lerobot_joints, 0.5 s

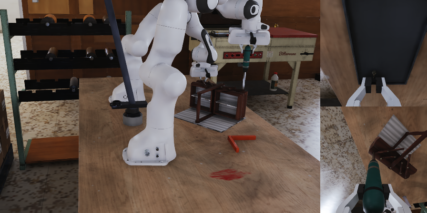R joints 16 10 18 100 -3 70 -41, 577 -35 369, 0 0 -100, -97 26 0, 30. L joints -10 42 -17 109 22 31 47, 609 643 22, 0 0 -100, -100 3 0, 8. Camera -231 -1581 674, 22 91 -34, 98 -22 3
{"right_j1.pos": 15.7, "right_j2.pos": 10.1, "right_j3.pos": 17.7, "right_j4.pos": 100.5, "right_j5.pos": -3.1, "right_j6.pos": 70.1, "right_j7.pos": -40.6, "right_grip.pos": 38, "left_j1.pos": -10.0, "left_j2.pos": 42.3, "left_j3.pos": -16.9, "left_j4.pos": 109.1, "left_j5.pos": 22.2, "left_j6.pos": 31.5, "left_j7.pos": 46.7, "left_grip.pos": 10}

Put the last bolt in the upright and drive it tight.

{"right_j1.pos": 15.8, "right_j2.pos": 10.3, "right_j3.pos": 17.7, "right_j4.pos": 101.1, "right_j5.pos": -3.3, "right_j6.pos": 69.5, "right_j7.pos": -40.5, "right_grip.pos": 0, "left_j1.pos": -10.3, "left_j2.pos": 43.0, "left_j3.pos": -16.7, "left_j4.pos": 108.8, "left_j5.pos": 22.4, "left_j6.pos": 31.1, "left_j7.pos": 46.5, "left_grip.pos": 11}
